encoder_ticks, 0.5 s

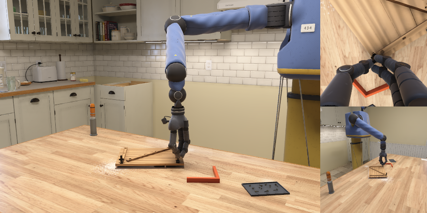R joints 83 54 -115 89 -55 -2 -51, 750 -468 73, 3 6 -100, -100 9 -3, 0, tips 0 -10 177, 15 10 178, -15 4 176. Torso joints 871. Base. Camera 1839 131 523, -83 -53 -19, -54 84 0
2993,2665,736,3056,1417,2025,1469,0,0,-10,177,15,10,178,-15,4,176,871,0,0,2048

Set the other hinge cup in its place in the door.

2988,2667,737,3056,1425,2022,1465,0,0,-5,175,15,2,174,-15,2,175,871,0,0,2048
